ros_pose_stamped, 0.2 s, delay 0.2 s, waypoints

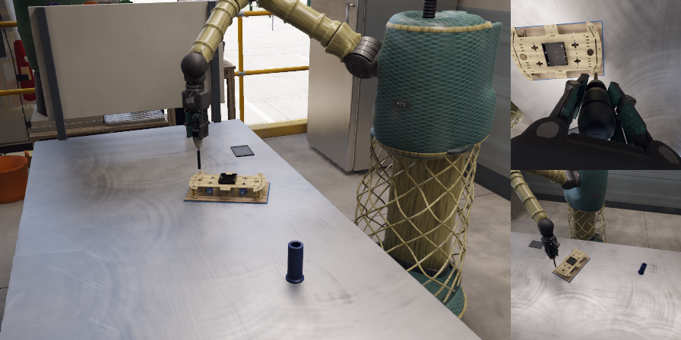R 689 -522 200, 0 -1 -100, 26 -97 1, 35. Base. Camera 1798 690 750, -70 -60 -39, -65 76 -1
pose: {position: {x: 0.6890, y: -0.5219, z: 0.2002}, orientation: {x: 0.992, y: 0.129, z: -0.001, w: 0.004}}
gripper: {position: 0.0347}
base: {forward: 0.0000, left: 0.0000, turn_left: 0.000}

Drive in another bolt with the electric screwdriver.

pose: {position: {x: 0.6890, y: -0.5228, z: 0.1902}, orientation: {x: 0.992, y: 0.129, z: 0.001, w: 0.007}}
gripper: {position: 0.0249}
base: {forward: -0.0001, left: 0.0000, turn_left: 0.000}
